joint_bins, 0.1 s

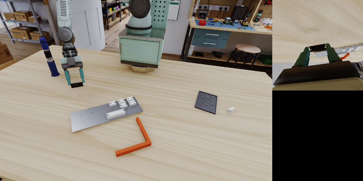R joints 77 62 37 116 2 8 -92, 380 -262 828, 44 30 -85, -55 83 1, 55. Camera 897 161 1247, -77 -16 -61, -23 97 3

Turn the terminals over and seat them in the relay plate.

103 119 112 125 133 131 140 115
